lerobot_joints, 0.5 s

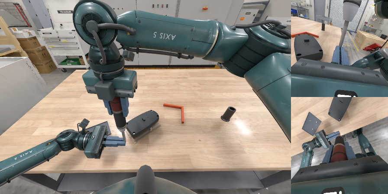R joints 108 2 -80 95 -71 98 -74, 331 79 1050, 0 0 -100, -17 -99 0, 34. L joints 16 60 -47 115 -33 46 -100, 330 89 877, 0 -100 -7, -100 0 0, 3. Torso joints 337. Base. Head 0 39. Camera 115 0 1276, 78 0 -63, 0 -100 0
{"right_j1.pos": 107.8, "right_j2.pos": 1.6, "right_j3.pos": -80.5, "right_j4.pos": 94.8, "right_j5.pos": -71.1, "right_j6.pos": 97.8, "right_j7.pos": -74.2, "right_grip.pos": 31, "left_j1.pos": 16.3, "left_j2.pos": 60.4, "left_j3.pos": -46.5, "left_j4.pos": 114.8, "left_j5.pos": -33.4, "left_j6.pos": 45.6, "left_j7.pos": -100.1, "left_grip.pos": 3, "t1.pos": 336.6, "forward.pos": 0.0, "left.pos": 0.0, "turn_left.pos": 0.0, "pan.pos": 0.0, "tilt.pos": 38.9}

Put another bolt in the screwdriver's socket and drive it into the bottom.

{"right_j1.pos": 107.6, "right_j2.pos": 1.6, "right_j3.pos": -80.8, "right_j4.pos": 95.1, "right_j5.pos": -71.4, "right_j6.pos": 97.5, "right_j7.pos": -74.0, "right_grip.pos": 0, "left_j1.pos": 16.2, "left_j2.pos": 60.3, "left_j3.pos": -46.3, "left_j4.pos": 114.8, "left_j5.pos": -33.0, "left_j6.pos": 45.7, "left_j7.pos": -100.3, "left_grip.pos": 5, "t1.pos": 336.7, "forward.pos": 0.0, "left.pos": 0.0, "turn_left.pos": 0.0, "pan.pos": 0.0, "tilt.pos": 38.9}
